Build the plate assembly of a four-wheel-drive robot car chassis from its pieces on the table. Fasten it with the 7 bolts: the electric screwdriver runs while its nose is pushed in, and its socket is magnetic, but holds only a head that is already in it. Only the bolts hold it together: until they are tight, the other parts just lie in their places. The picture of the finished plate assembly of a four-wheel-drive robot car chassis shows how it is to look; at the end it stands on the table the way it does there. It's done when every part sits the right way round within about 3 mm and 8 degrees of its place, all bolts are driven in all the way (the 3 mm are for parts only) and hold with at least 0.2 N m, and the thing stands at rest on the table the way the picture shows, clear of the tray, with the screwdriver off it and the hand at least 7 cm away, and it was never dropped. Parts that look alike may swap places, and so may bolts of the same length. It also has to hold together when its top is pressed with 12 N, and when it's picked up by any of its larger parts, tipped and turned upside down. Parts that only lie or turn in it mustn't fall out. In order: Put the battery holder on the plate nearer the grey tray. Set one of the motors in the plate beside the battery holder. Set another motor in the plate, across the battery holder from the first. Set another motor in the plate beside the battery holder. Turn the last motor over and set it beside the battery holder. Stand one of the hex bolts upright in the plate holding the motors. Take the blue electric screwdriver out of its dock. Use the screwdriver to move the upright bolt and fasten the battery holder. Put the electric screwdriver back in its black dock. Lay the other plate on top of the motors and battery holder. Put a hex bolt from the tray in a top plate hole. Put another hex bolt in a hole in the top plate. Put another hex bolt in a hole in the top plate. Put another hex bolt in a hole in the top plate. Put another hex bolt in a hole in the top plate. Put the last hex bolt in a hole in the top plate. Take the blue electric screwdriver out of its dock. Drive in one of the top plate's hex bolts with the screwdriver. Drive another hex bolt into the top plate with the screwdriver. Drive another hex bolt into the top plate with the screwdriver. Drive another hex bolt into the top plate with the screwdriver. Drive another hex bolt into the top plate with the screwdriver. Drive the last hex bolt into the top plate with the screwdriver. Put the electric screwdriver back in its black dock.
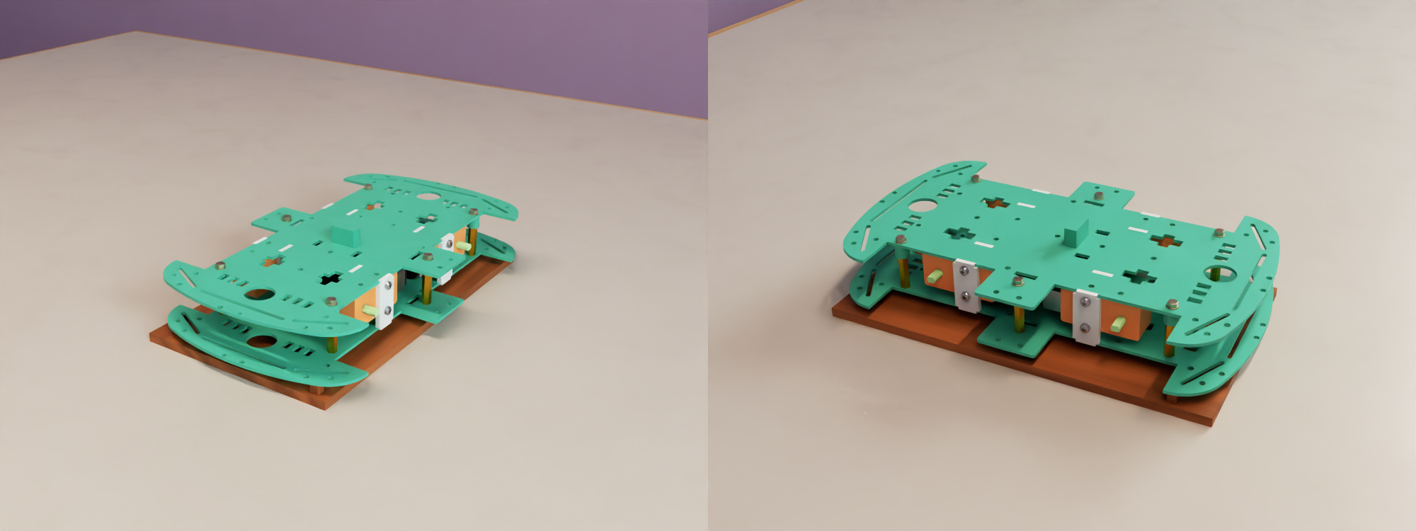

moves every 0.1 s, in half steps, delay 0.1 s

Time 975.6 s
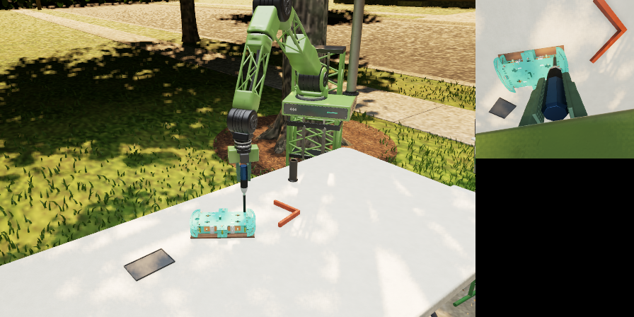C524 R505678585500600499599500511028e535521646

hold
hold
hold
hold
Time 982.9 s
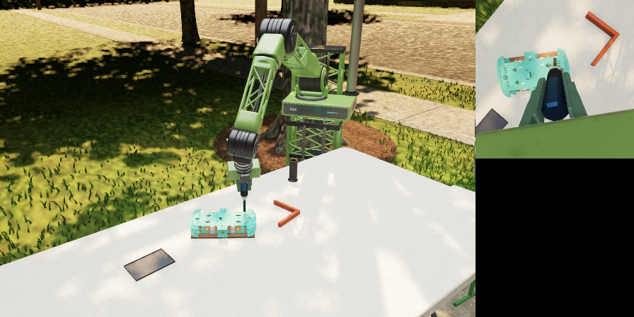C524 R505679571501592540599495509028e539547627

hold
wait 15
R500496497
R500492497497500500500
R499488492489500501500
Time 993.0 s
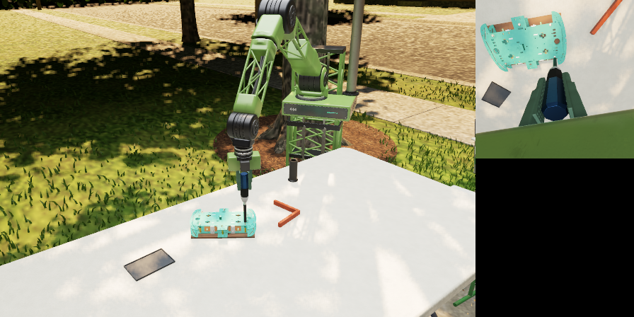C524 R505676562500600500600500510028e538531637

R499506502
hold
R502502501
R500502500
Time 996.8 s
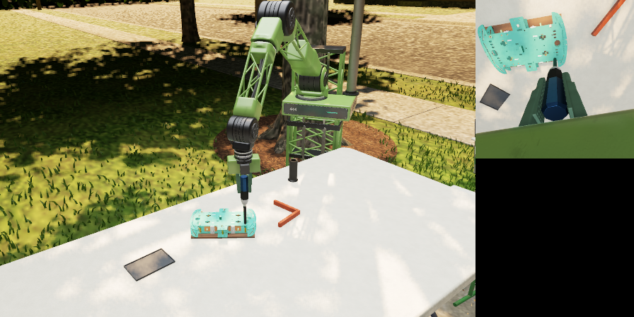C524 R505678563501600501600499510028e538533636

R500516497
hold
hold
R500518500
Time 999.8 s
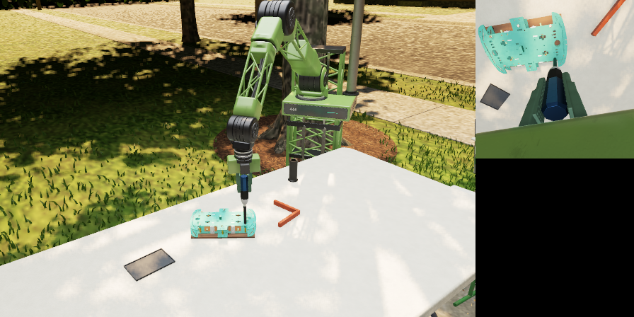C524 R505677562501600501600499510028e538533636

hold
R503506497
hold
R504508498
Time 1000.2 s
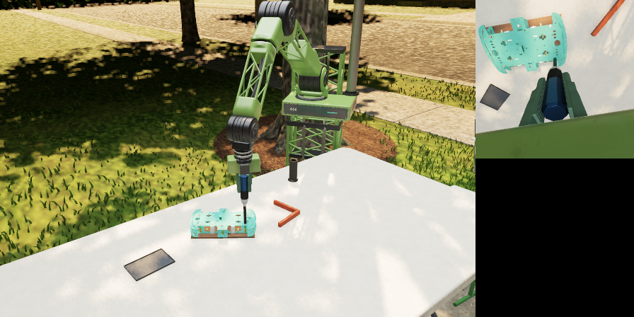C524 R505677562500600501600499510028e538533636

R504508501
R503506503
R500506503
R497508503
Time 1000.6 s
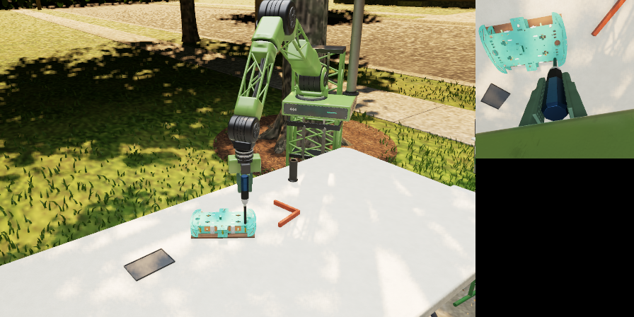C524 R505678563500600500600500510028e538532636

R497508500
R496508499
hold
R497508497
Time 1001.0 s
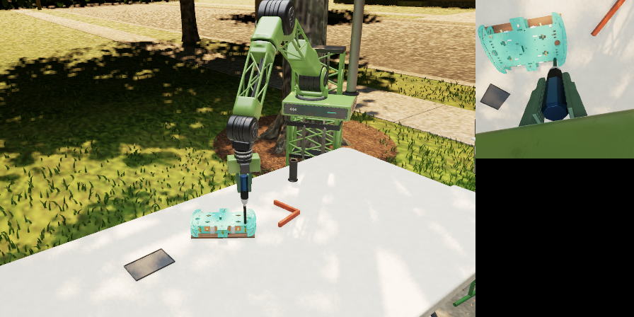C524 R505678563501600500600499510028e537533636

R500508497
R501508498
R501508498
hold
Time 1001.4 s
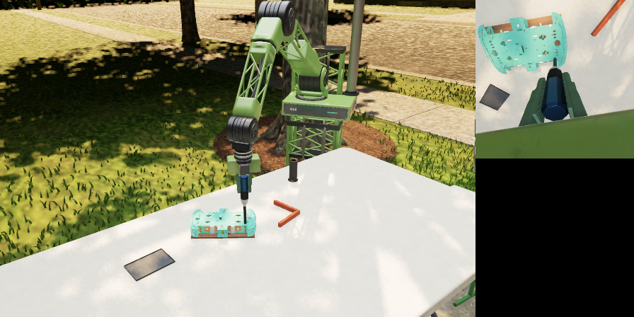C524 R505678562501600501600499510028e538533636

R500510500
R500510500
hold
hold
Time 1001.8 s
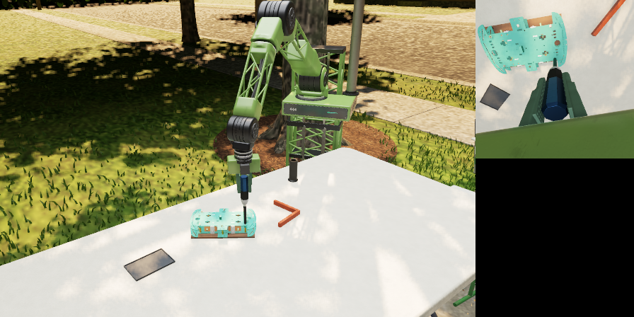C524 R505678563501600501600499510028e538533636

R501510498
R500512500
hold
hold
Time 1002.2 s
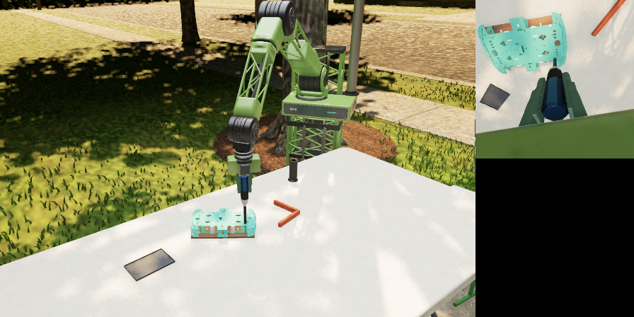C524 R505678563501600500600499510028e538533636

hold
hold
R498514499
hold
hold
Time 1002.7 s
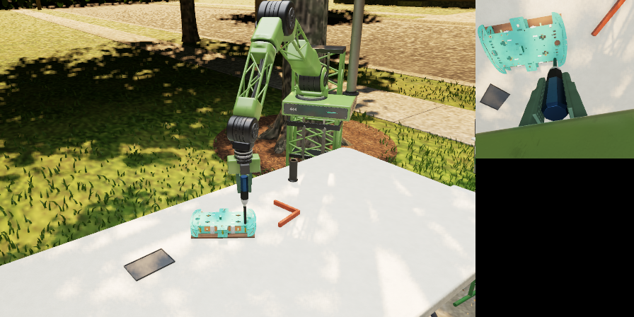C524 R505678563501600501600499510028e538533636

R500516500
hold
hold
R501518498
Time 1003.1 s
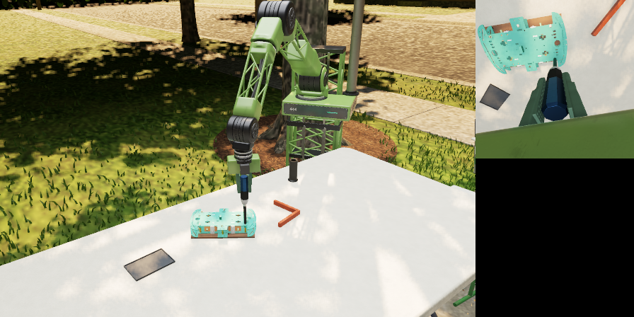C524 R505678563501600500600499510028e538533636

hold
hold
hold
hold
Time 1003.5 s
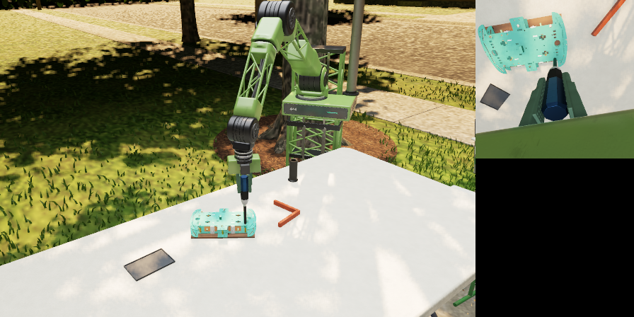C524 R505678562500600501600499510028e538533636

hold
hold
hold
hold
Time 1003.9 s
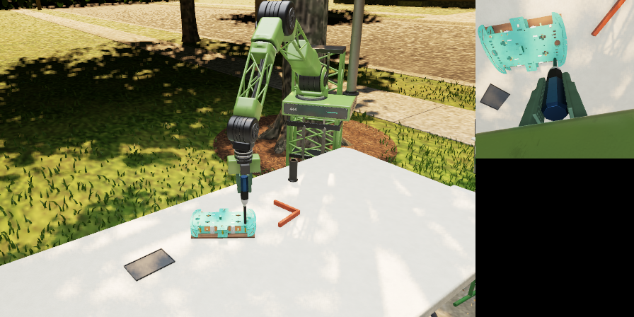C524 R505678562500600501600499510028e538533636

hold
hold
hold
hold
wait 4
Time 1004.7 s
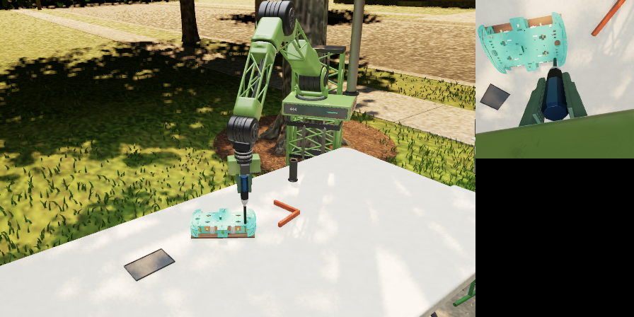C524 R505678562500600501600500510028e538533636

hold
R500516500
R500512500
R501508498
R500504497
R500502497
R497504497
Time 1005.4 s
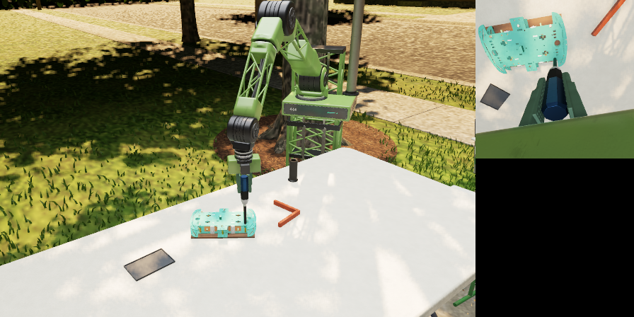C524 R505677562500600501600499510028e538533636

R497506495
R500506494
R504506495
R504506498
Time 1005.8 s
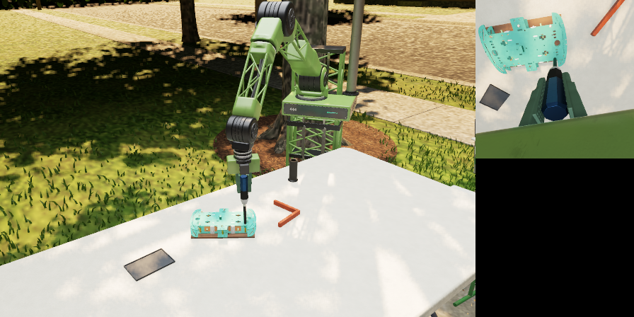C524 R505677562501600502600499510028e538533636

R504506501
R503506503
R502506504
R500508503
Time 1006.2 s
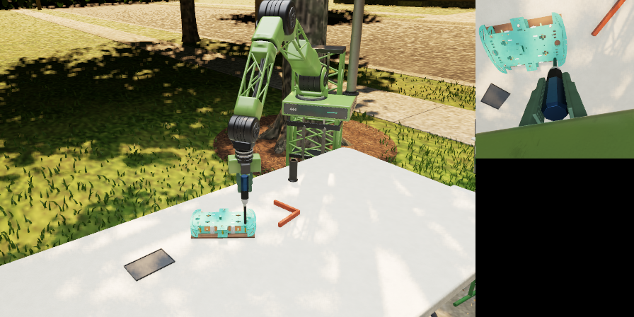C524 R505677563500600500600500510028e538532636

R497508503
R496508502
R494508500
R494508498
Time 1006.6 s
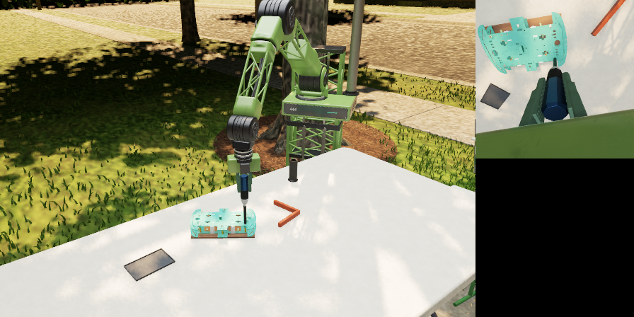C524 R505678563501600499600499510028e537532637

R497508497
R501508498
R504510498
hold
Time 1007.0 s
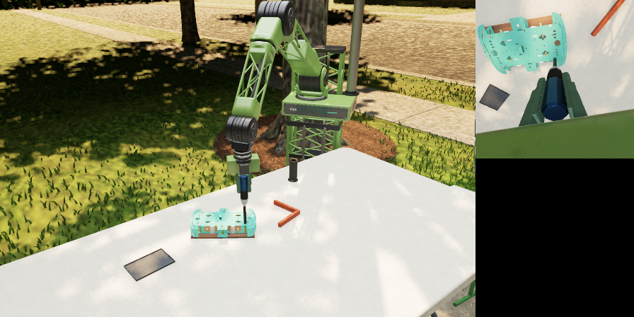C524 R505678563501600501600499510028e538533636

hold
hold
R500510500
hold
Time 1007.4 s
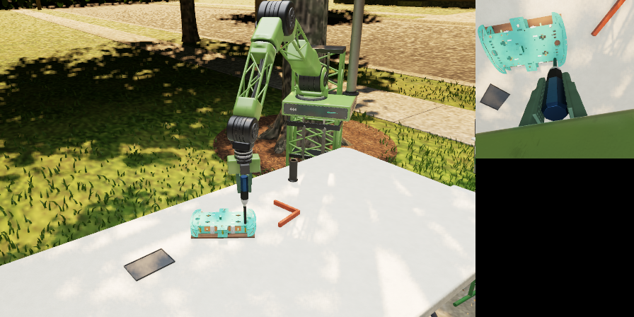C524 R505678562501600501600499510028e538533636

hold
hold
R500512497
hold
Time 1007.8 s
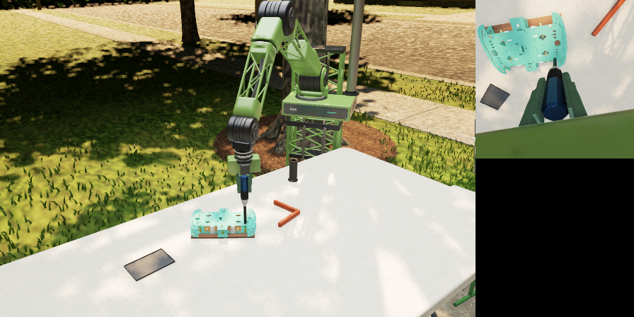C524 R505678563501600501600499510028e538533636

R500512500
hold
R500514500
hold
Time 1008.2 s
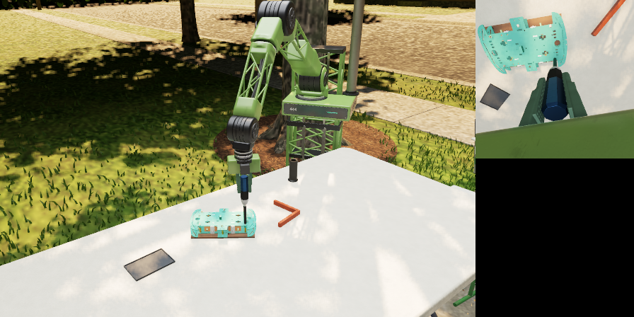C524 R505678563501600500600499510028e538533636

hold
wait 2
R500516500
hold
hold
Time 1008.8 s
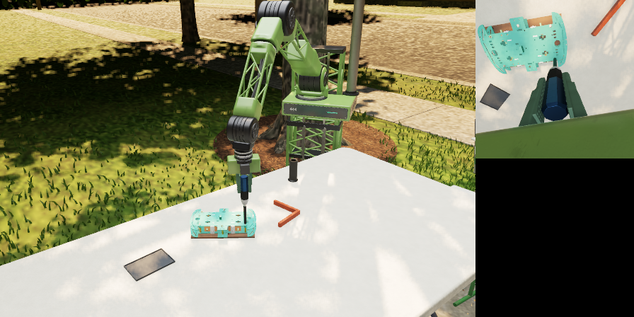C524 R505678563501600500600499510028e538533636

hold
hold
hold
hold
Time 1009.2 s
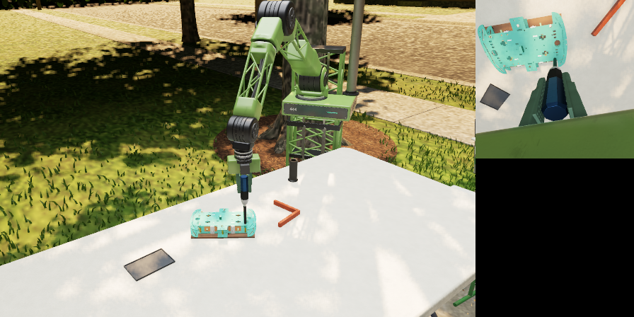C524 R505678563501600500600499510028e538533636

hold
hold
hold
hold
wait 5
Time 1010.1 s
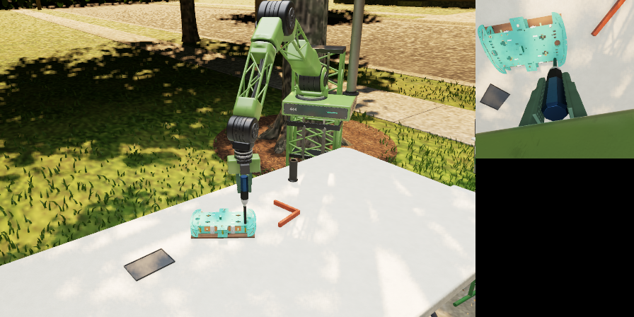C524 R505678563501600500600499510028e538533636

hold
hold
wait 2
R501514498
R500510500
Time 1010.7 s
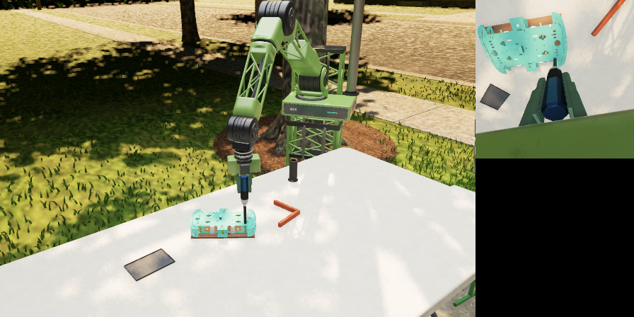C524 R505678563501600500600499510028e538533636

R500506500
R498502499
R498502496
R497506495
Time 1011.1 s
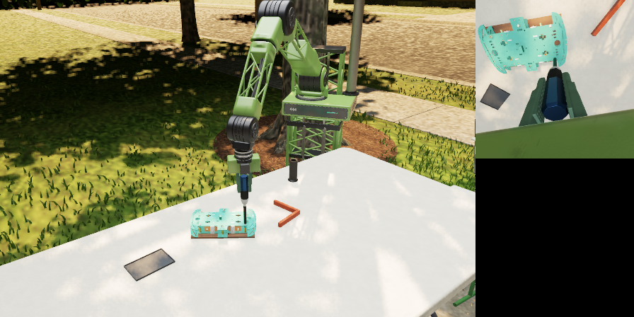C524 R505677562501600501600499510028e538533636

R500506494
R502506494
R505506497
R506506500
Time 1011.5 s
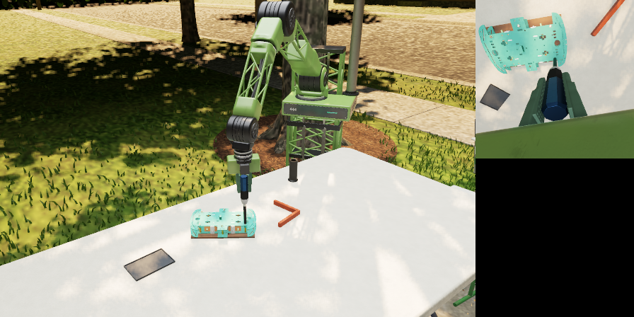C524 R505677562500600502600500510028e538533636

R504506501
R503508503
R502506507
R498504506
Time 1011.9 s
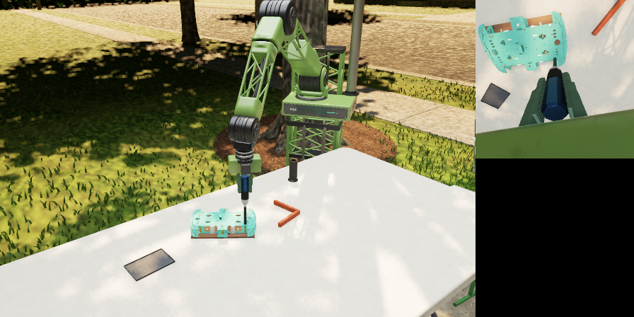C524 R505678562499600499600501510028e538532636

R496506505
R493508502
R494506500
R494506498
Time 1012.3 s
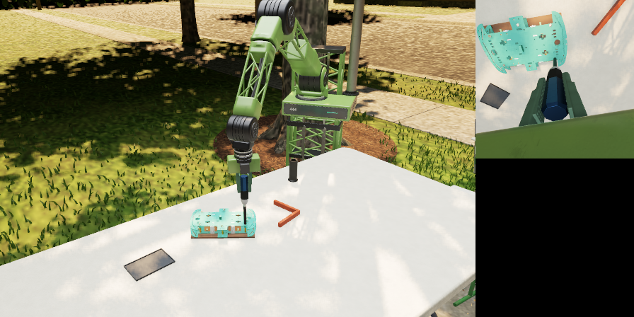C524 R505678563501600499600499510028e537532637

R500506497
R503508500
hold
R502508501
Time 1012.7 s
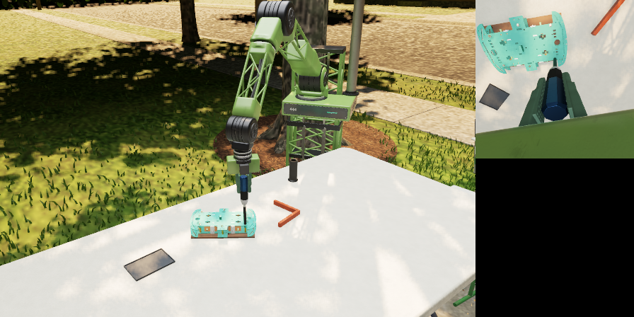C524 R505678562501600500600499510028e538533636

hold
hold
hold
R500508500
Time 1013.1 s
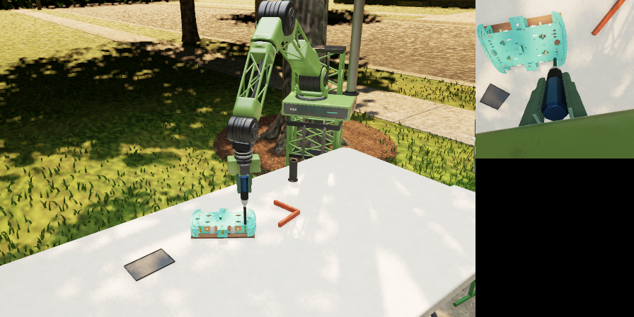C524 R505678562500600500600500510028e538533636

hold
R500508500
hold
hold
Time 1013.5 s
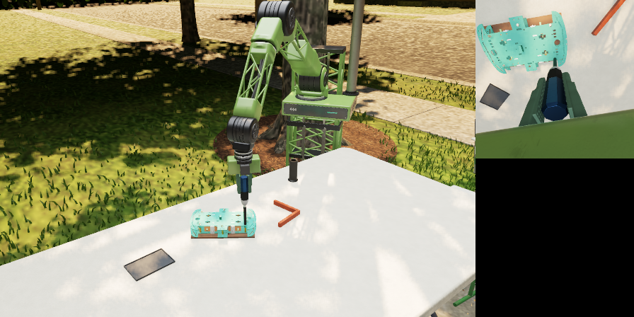C524 R505678562500600500600500510028e538533636

R500508500
hold
R500510500
hold
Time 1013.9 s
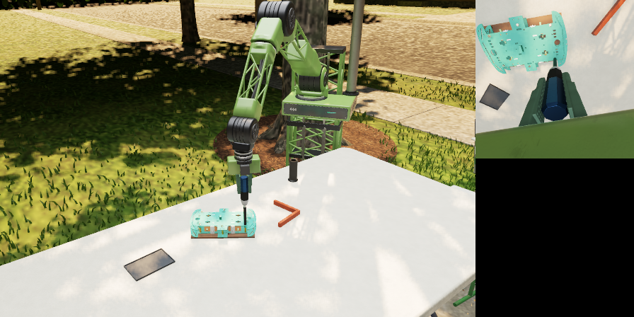C524 R505679562501600500600499510028e538533636

hold
hold
R500510500
hold
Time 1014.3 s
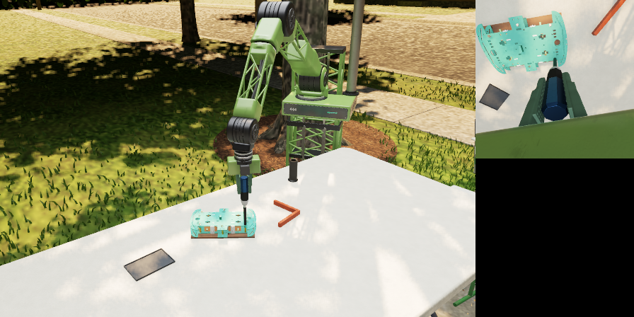C524 R505679562501600500600499510028e538533636

hold
hold
R499510502
hold
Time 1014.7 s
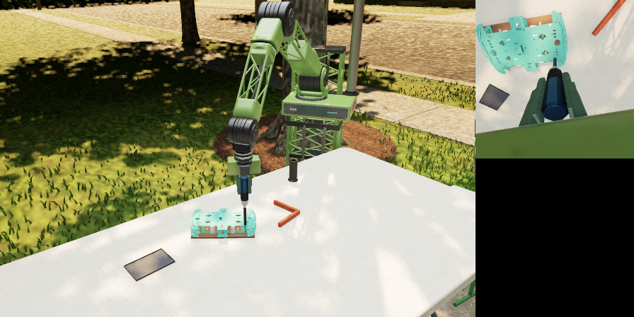C524 R505679562501600500600499510028e537534636

hold
hold
R500508500
hold
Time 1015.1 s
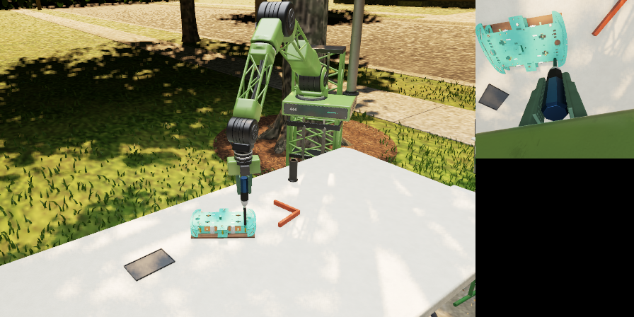C524 R505679562501600500599499510028e537534636

hold
hold
hold
hold
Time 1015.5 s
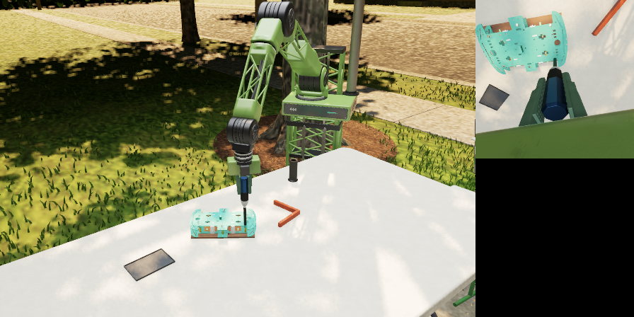C524 R505679562501600500600499510028e537534636

hold
hold
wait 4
R500506500
R500502500
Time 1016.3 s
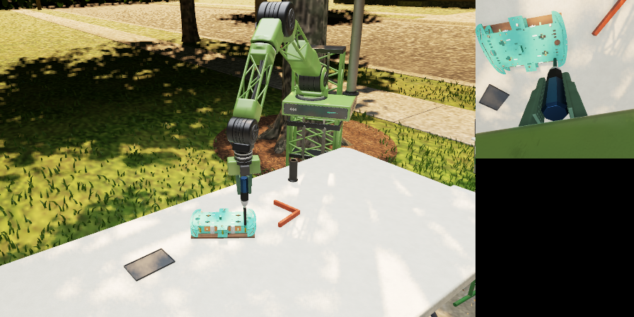C524 R505679562501600500600499510028e538533636

R500500500
R500500500
hold
R500502500
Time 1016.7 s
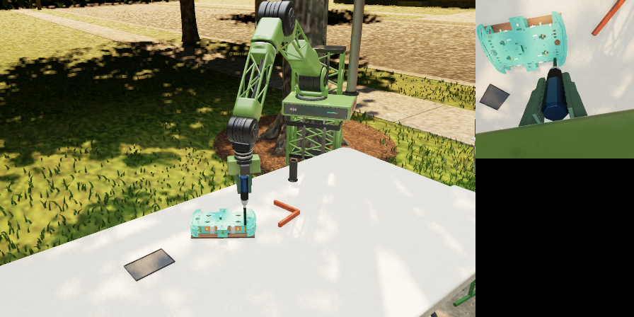C524 R505678562501600500600499510028e538533636

R500504500
R500506500
R500508500
R500508500
